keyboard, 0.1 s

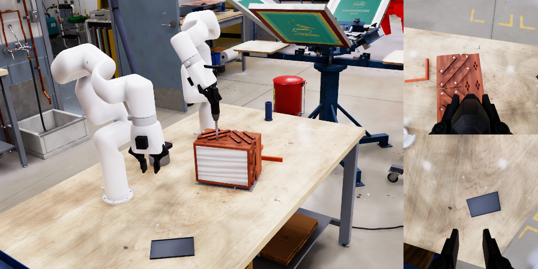R -209 617 1230, 0 100 0, 98 0 -22, 34. L 14 522 1608, 46 86 -23, -46 0 -89, 32. Camera 907, -3 39 92, 100 7 0

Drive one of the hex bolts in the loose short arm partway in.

L> r3 x32
